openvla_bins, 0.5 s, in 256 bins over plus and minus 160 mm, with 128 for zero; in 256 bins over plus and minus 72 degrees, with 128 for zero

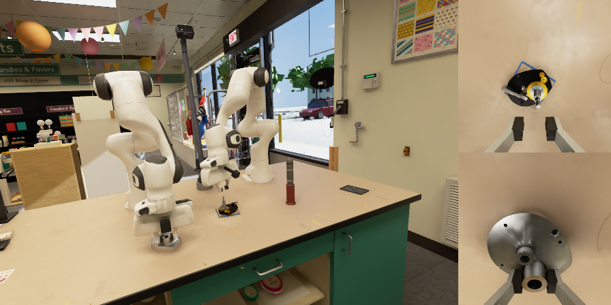R -219 297 809, 7 98 18, 93 -13 34, 27. L -25 160 1043, 16 98 9, -71 18 -68, 26. Camera 1227, -7 -98 -18

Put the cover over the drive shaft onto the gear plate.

133 74 130 128 138 129 0 176 82 141 131 127 131 84
